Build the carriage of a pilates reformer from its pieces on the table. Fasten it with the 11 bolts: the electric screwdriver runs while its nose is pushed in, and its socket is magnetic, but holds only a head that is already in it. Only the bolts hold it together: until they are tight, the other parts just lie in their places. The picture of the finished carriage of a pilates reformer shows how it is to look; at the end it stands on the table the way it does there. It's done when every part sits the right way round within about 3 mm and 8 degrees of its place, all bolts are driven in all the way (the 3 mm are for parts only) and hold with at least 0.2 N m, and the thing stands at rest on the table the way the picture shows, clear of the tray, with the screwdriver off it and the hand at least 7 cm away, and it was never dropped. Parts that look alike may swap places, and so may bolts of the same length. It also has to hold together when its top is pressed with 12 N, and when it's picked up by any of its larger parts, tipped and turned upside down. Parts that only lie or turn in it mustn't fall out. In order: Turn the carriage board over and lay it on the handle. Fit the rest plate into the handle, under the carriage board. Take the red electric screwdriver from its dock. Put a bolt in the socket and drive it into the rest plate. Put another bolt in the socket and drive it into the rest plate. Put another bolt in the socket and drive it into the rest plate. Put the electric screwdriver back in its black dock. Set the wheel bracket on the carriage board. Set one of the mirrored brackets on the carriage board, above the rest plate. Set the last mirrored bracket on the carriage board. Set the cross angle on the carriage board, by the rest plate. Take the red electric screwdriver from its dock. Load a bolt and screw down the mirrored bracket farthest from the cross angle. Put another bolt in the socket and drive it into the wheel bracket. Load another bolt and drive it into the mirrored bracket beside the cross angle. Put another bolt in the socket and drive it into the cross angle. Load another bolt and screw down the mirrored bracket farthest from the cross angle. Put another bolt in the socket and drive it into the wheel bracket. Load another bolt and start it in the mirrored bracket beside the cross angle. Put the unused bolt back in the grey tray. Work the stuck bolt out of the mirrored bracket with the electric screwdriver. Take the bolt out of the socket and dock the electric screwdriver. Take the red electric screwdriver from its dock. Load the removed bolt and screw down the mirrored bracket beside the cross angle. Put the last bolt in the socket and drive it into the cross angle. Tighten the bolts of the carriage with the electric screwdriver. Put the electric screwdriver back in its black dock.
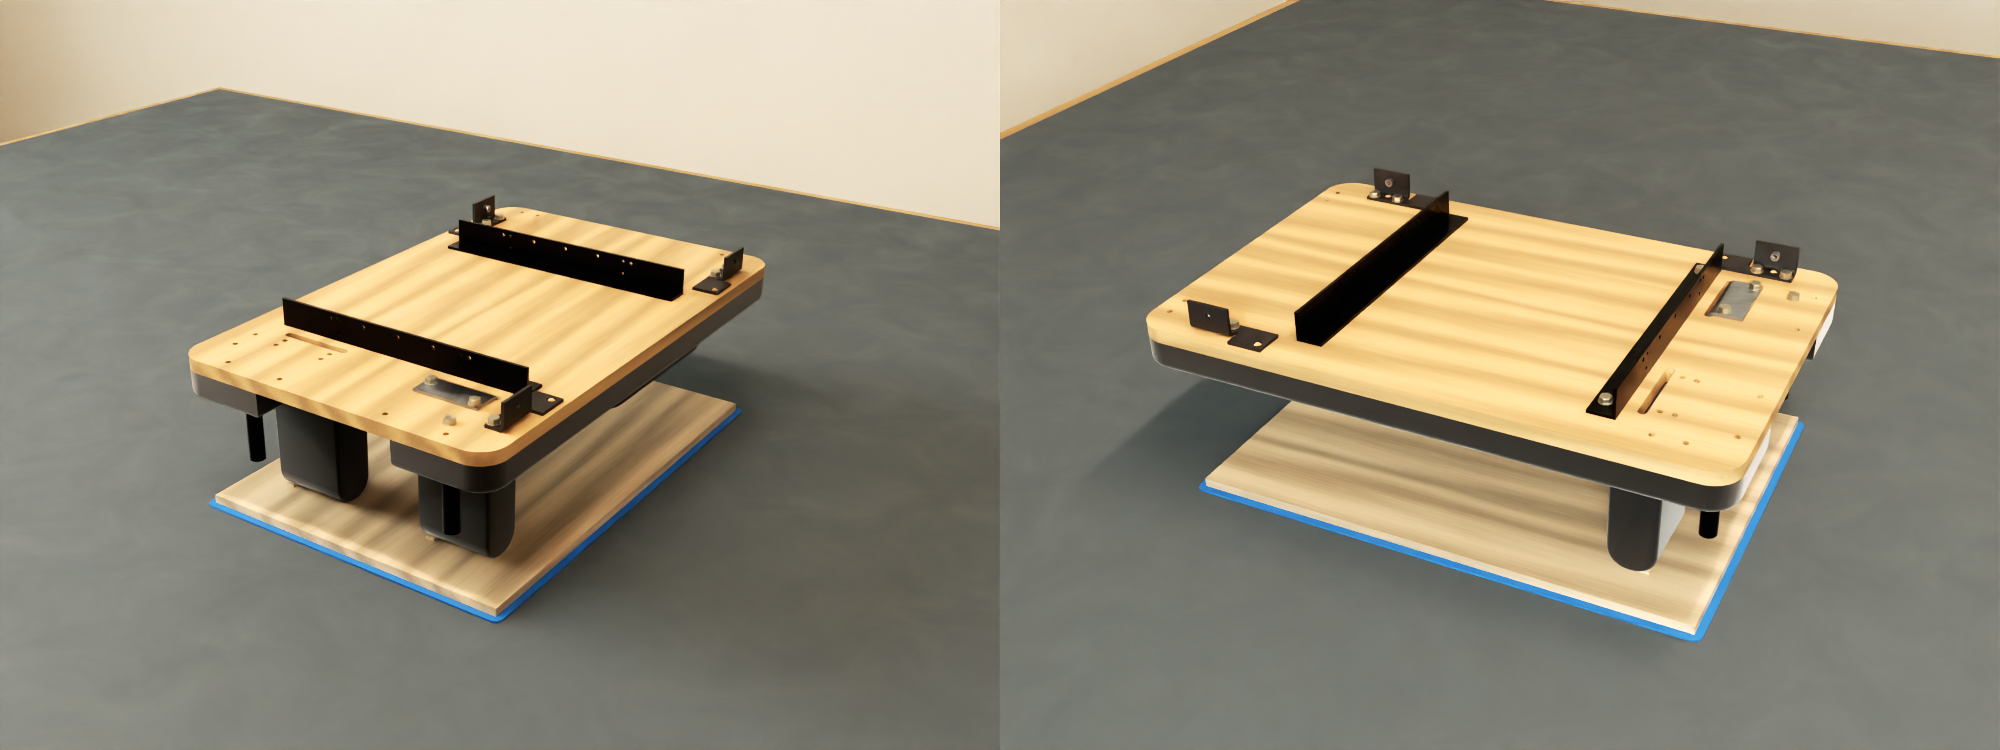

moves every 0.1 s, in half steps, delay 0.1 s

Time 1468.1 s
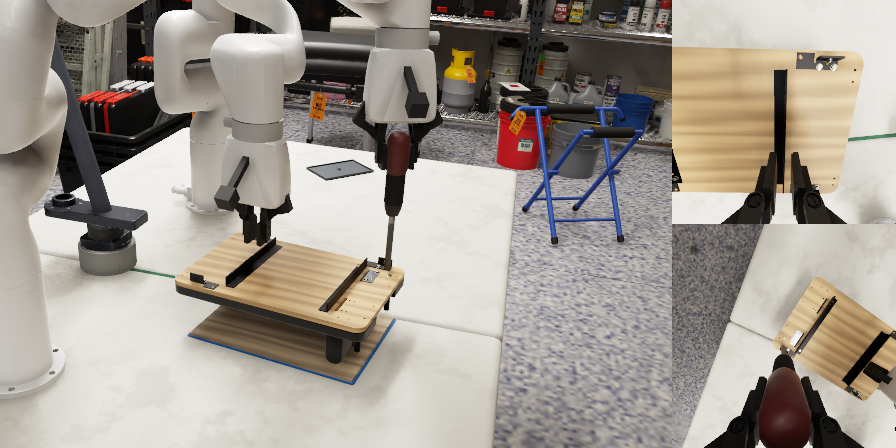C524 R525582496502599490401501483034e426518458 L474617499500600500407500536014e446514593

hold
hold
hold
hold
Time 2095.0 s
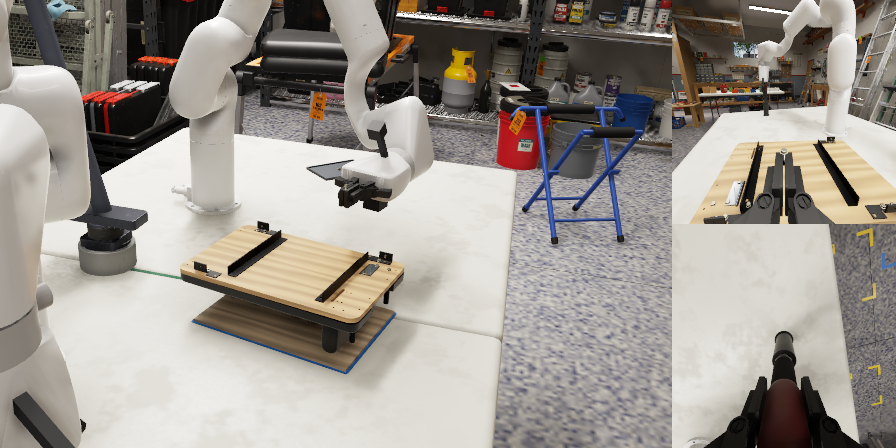C524 R446606340501600499449499414033e404514434 L509607517450499414414499550002e479525599

R503502499498500499500
hold
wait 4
R503500499499500497528
R503502499
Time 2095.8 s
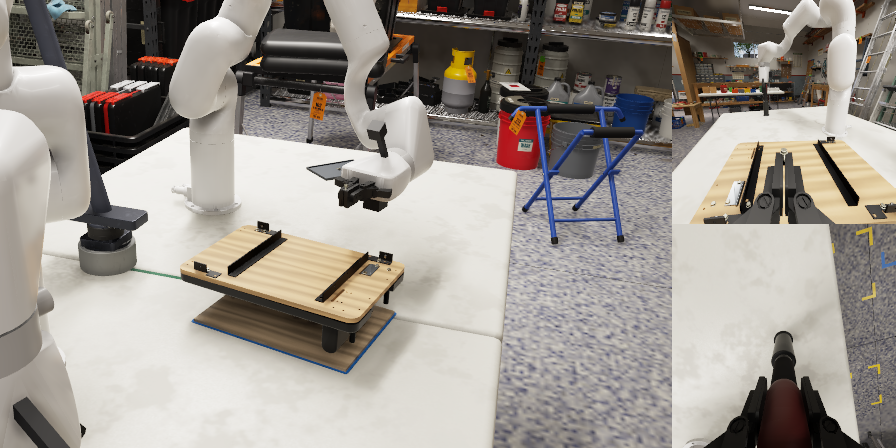C524 R446606340501600498449499414034e404514434 L509607517450499414414499550002e479525599

hold
R497502501500500500500
hold
hold
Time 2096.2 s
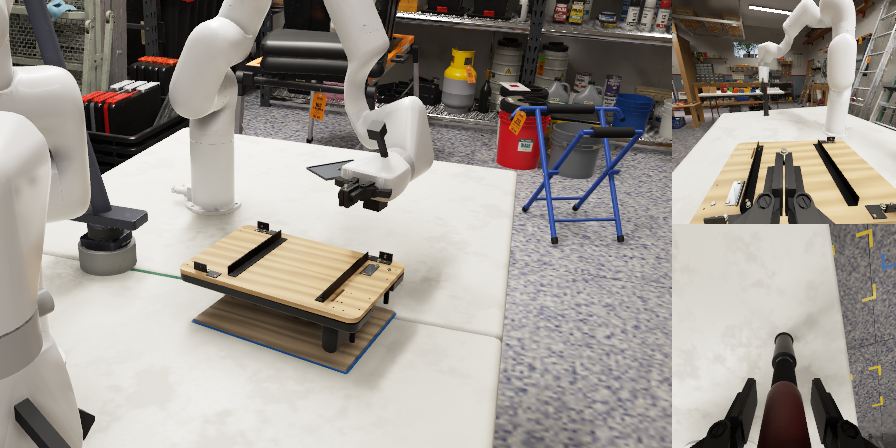C524 R446606340502600498449499414062e404514434 L509607517450499414414499550002e479525599

hold
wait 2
R502492501
R500478500
R500456500
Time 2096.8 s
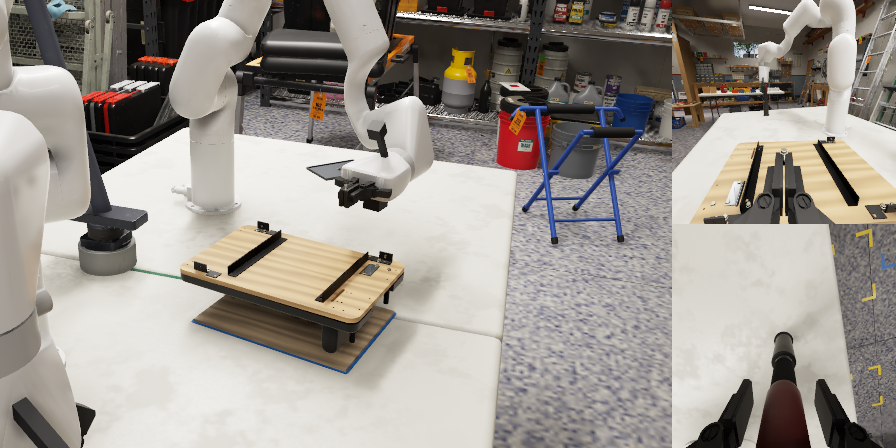C524 R446604340502600498449499414062e404514435 L509607517450499414414499550002e479525599

R499442502
R501442503
R499454502
R498472499
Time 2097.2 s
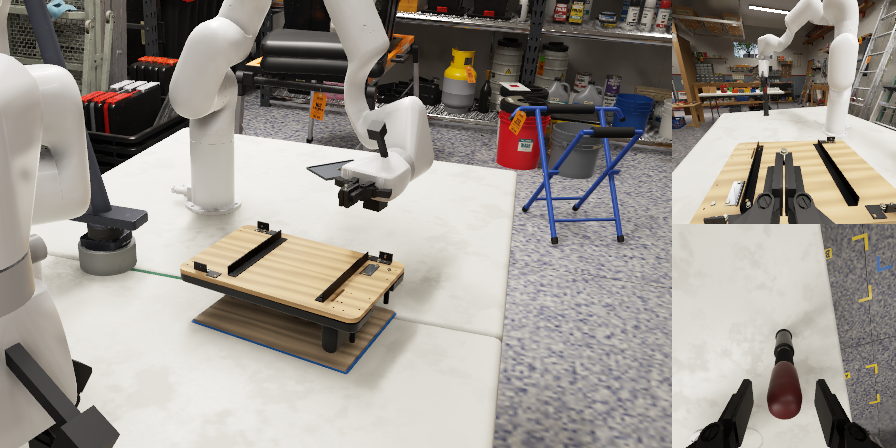C524 R446593340502600498449499414062e402513438 L509607517450499414414499550002e479525599

R498486499
hold
R500500500
hold
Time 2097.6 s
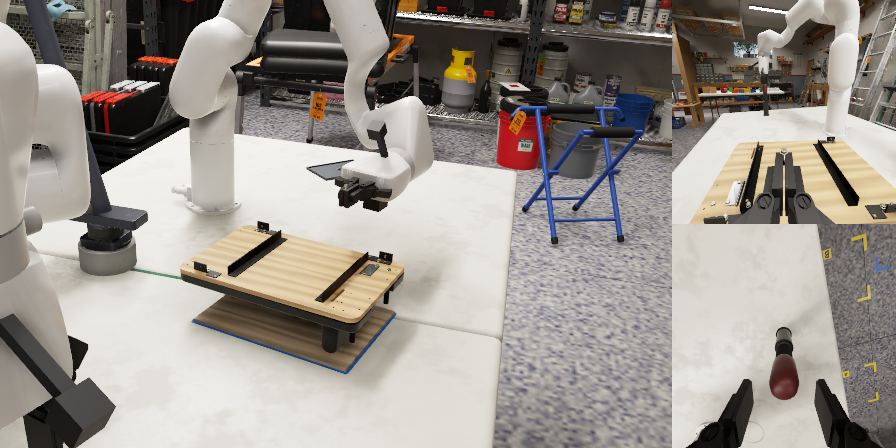C524 R446591340502600498449499414062e402513438 L509607517450499414414499550002e479525599

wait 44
R500502500
R500510500
R500522500502500501500
R497536501
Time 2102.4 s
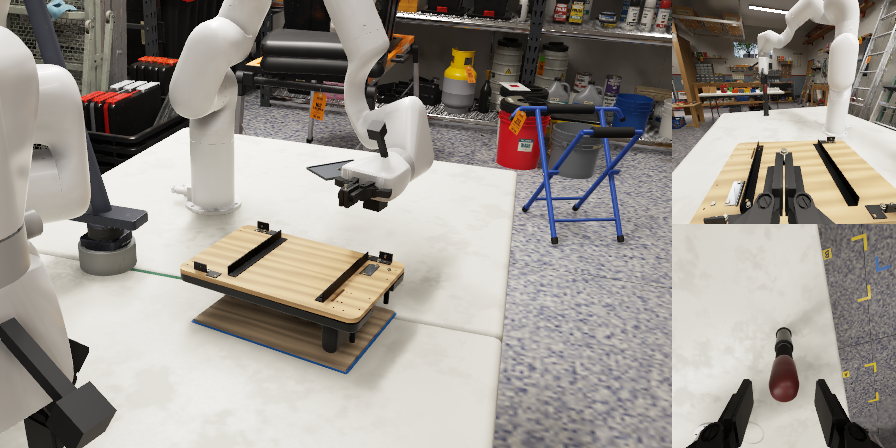C524 R446594340501600499449500414062e402513437 L509607517450499414414499550002e479525599

R497546501501500503500
R496552502
R501550503501500503500
R500542500
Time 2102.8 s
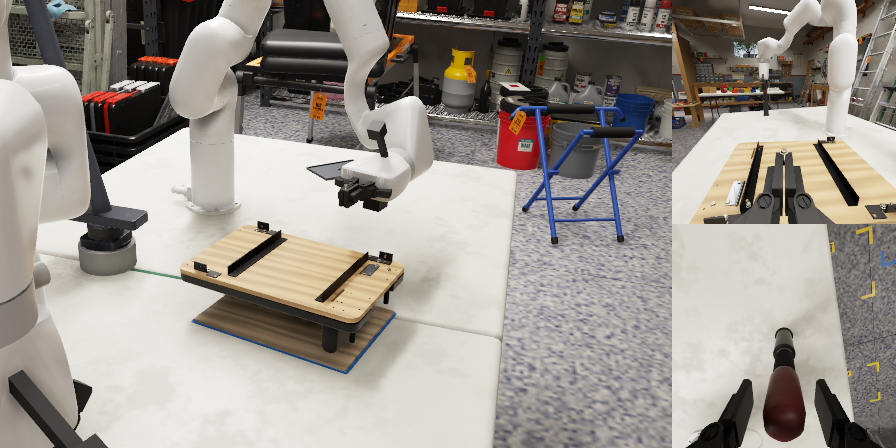C524 R445603340500600499449499414062e404514435 L509607517450499414414499550002e479525599

R499534502502500501500
R497518501
hold
hold
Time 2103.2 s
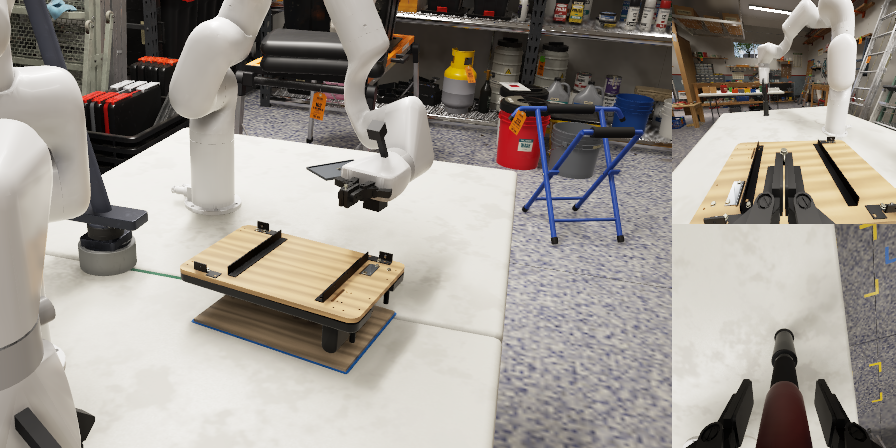C524 R445608340499600500449500414062e405514433 L509607517450499414414499550002e479525599

R500500500500500500460
R500498500500500500460
R500498500500500500460
hold
R500500500500500500460
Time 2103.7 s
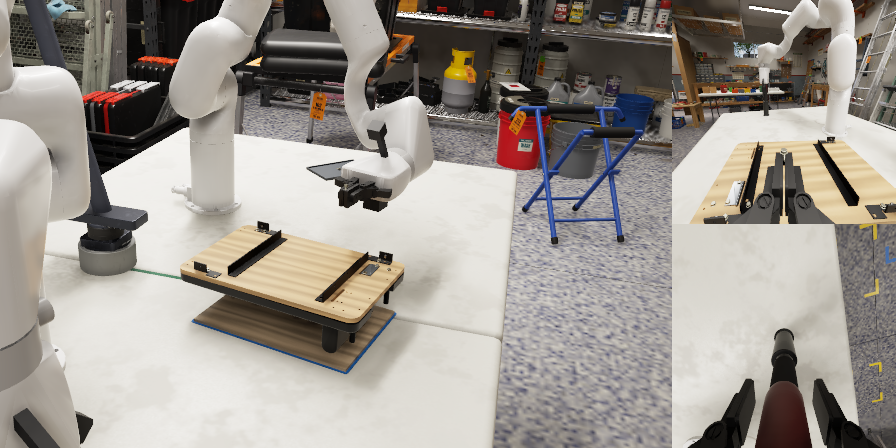C524 R445608340499600500449500414044e405514433 L509607517450499414414499550002e479525599

R502500501500500500460
R502500501500500500464
hold
hold
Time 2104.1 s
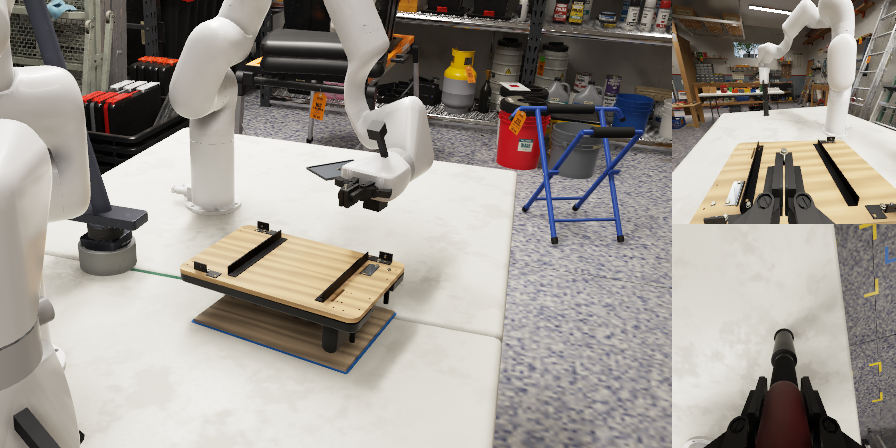C524 R445608340499600500449500414033e405514434 L509607517450499414414499550002e479525599

hold
hold
hold
hold
R500500500
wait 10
R500498500 L499502497
R500494500 L499510490
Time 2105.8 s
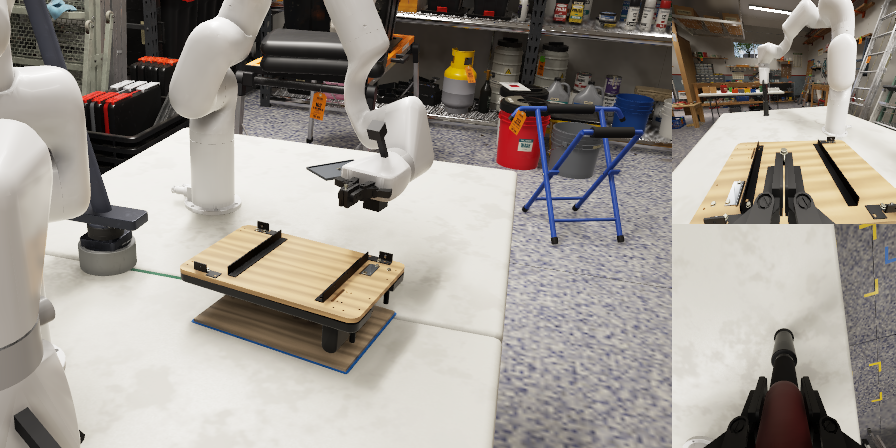C524 R445608340499600500449500414033e405514434 L509607517450499414414499550002e479525599

R500484500 L495516481
R500468500 L490518473
R501448498 L487516467e503506479
R501434498 L485514466
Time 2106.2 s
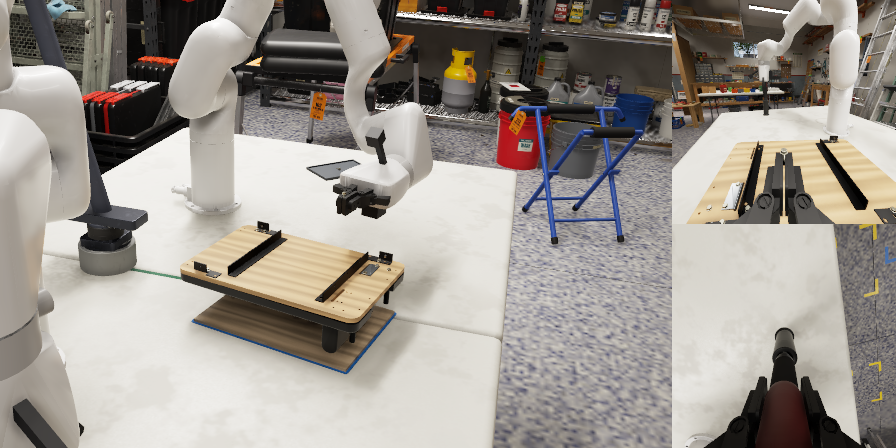C524 R445604341499600500449500414033e404514435 L508610513449499414414499551002e481527596

R501422498 L486508469
R501410498 L488504477
R502406501 L489500482
R505416515500498500500 L497500494
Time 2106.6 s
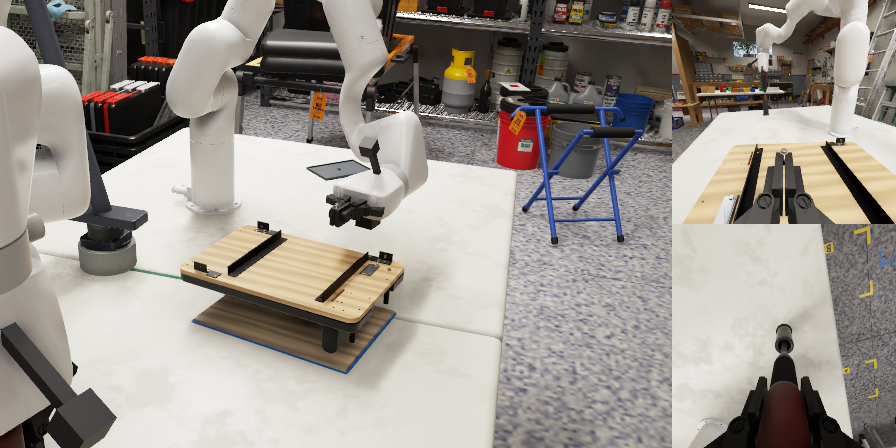C524 R445587340500600500449499414033e402513438 L505611507449499414414499551002e480527594

R512432532500496500500
R520448550500494500500
R526462568502494501500
R534478586502492501500 L500500500
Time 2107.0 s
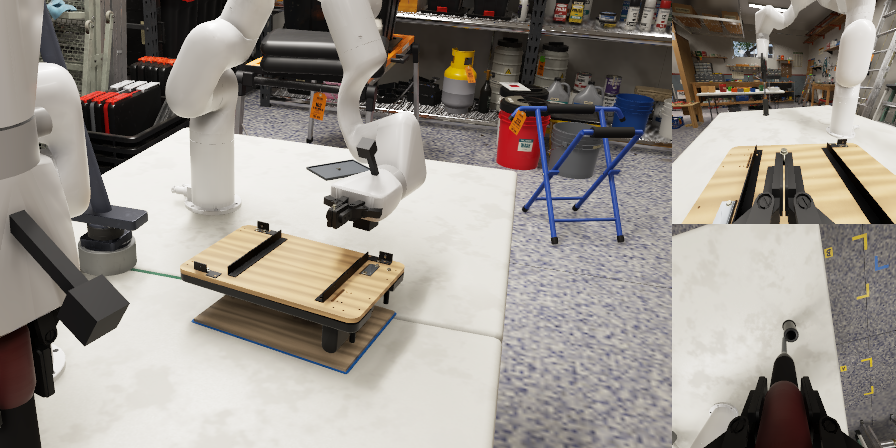C524 R449573350500600500452500412033e398512444 L504611506450499414414499550002e480527594

R536486599500490500500e474496561
R536486603500490500500
R535484605500492500500
R536488606502490501500
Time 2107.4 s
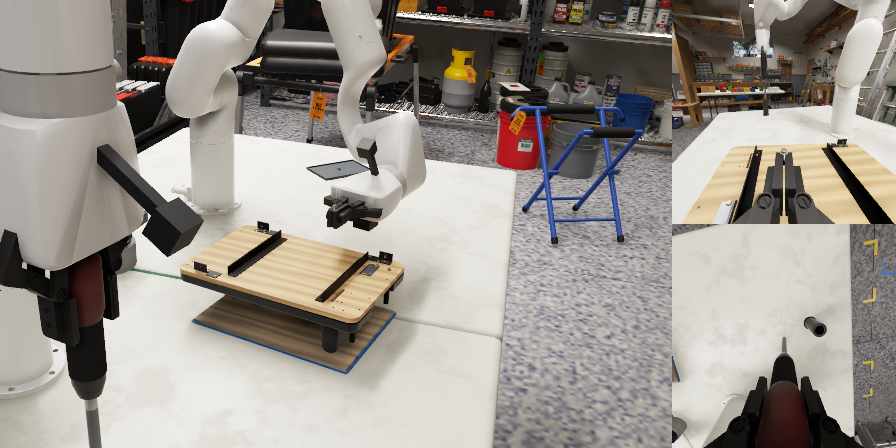C524 R455571369499600500457499410033e392511457 L504611506450499414414499550002e480527593

R536488606502490501500
R535488605502490501500
R534486602501490498500
R534488602501490498500
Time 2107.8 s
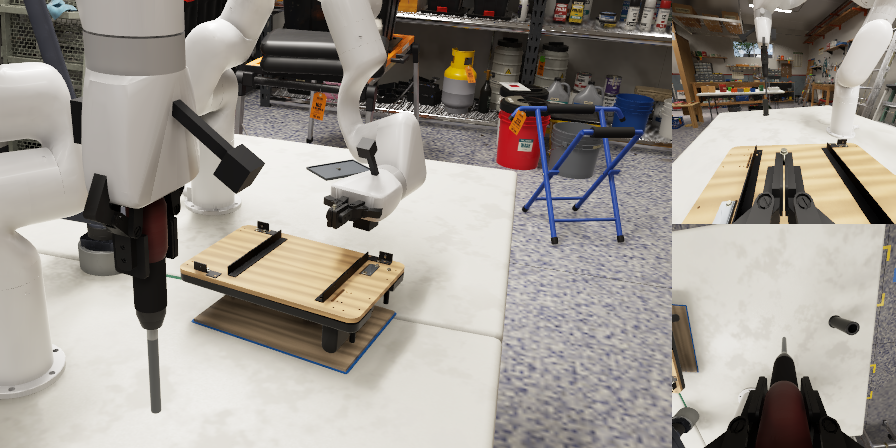C524 R462568391499600500464499407033e385513466 L504611506450499414414499550002e480527594

R535486600500490500500
R537488601502490501500
R538488602500490500500e485508522
R537490601500490500500
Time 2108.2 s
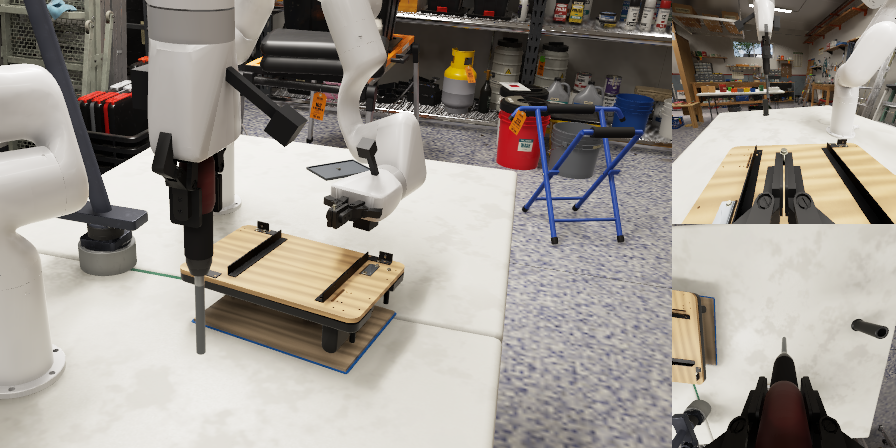C524 R470566416499600500471499404033e381515471 L504611506450499414414499550002e480527594

R537488601500490500500
R535486600503492499500
R536486599501492498500
R534488598500490500500
